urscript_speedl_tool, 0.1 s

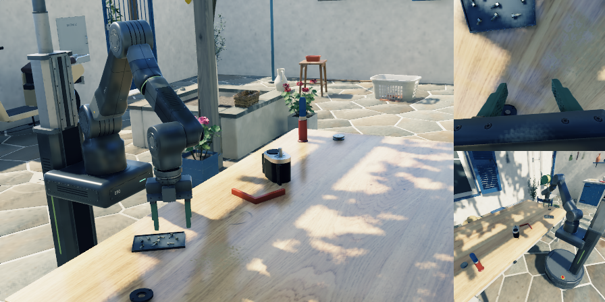R -166 562 1239, 0 100 1, 100 0 7, 69. Base. Camera 1441, -1 29 96, 100 5 0

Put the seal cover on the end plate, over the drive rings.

speedl(in_tool([-0.195, -0.104, 0.065, 0.02, -0.04, 0.07]), a=5)
rq_move(94)
set_base([0.000, 0.000, 0.00])
